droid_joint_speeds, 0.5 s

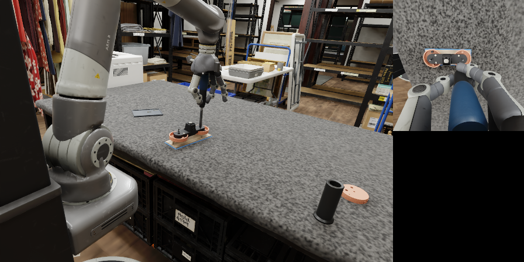R joints -17 12 -20 96 -18 83 -15, 573 10 174, 4 3 -100, 97 -22 3, 19, tips 0 -18 174, 30 3 177, 0 24 176, -30 95 176. Torso joints 534. Base. Camera -186 -488 427, 76 52 -40, 59 -81 7

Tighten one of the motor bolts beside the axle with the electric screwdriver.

[0.00, 0.00, 0.00, 0.01, 0.01, -0.02, 0.00, 0.97, 0.000, 0.000, 0.000, 0.000, 0.000, 0.000, 0.000, 0.000, 0.000, 0.000, 0.000, 0.000, 0.000, 0.000, 0.000, 0.000]
